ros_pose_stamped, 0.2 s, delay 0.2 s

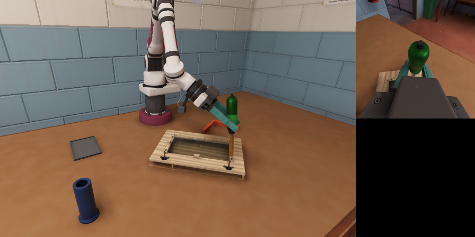R 501 34 170, 63 51 -59, 59 -80 -7, 31. Camera 873 -397 426, -78 48 -40, 52 86 2
pose: {position: {x: 0.5005, y: 0.0342, z: 0.1702}, orientation: {x: -0.852, y: -0.261, z: -0.421, w: 0.172}}
gripper: {position: 0.0312}

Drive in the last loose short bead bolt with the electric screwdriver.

pose: {position: {x: 0.4998, y: 0.0342, z: 0.1614}, orientation: {x: -0.851, y: -0.261, z: -0.421, w: 0.172}}
gripper: {position: 0.0000}
